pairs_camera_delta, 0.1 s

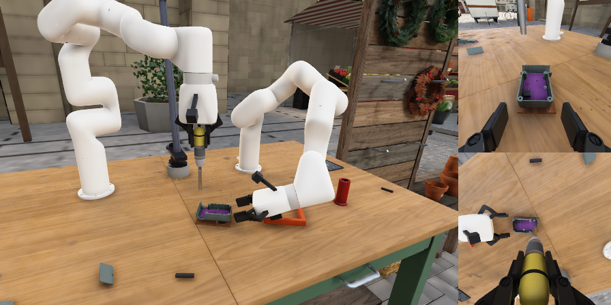R -83 -40 711, -2 94 33, -100 -4 5, 31. L 37 179 797, -94 27 20, 10 -33 94, 78. Camera 480, 3 -94 -33

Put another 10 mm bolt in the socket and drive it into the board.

R: position x=+0 y=-1 z=+0 grip=-31 | L: position x=+30 y=-20 z=+8 rotation rx=+7.6 ry=-1.9 rz=-3.0 grip=-3
